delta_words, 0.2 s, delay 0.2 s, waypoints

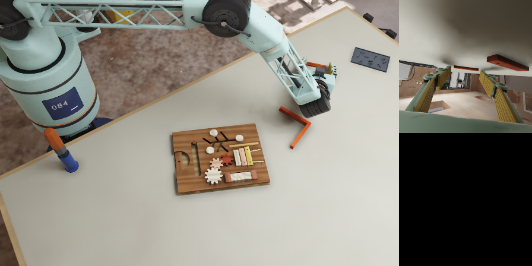R 475 1077 1046, 29 36 89, -95 0 31, 95. Base. Camera 1103, -1 83 55, 100 1 0

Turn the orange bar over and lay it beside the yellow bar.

R right 0 tipaway 0 close 40 B500500500
